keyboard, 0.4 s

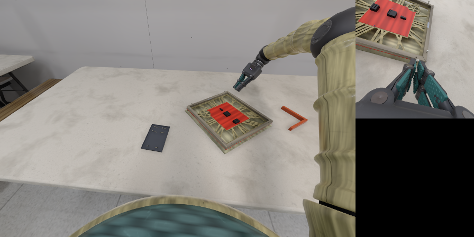R 373 437 721, -57 77 -28, -48 -3 88, 6. Base. Head 6 44. Camera 1263, 0 70 71, 100 0 0

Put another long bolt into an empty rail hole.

> a13 f3 s9 x6
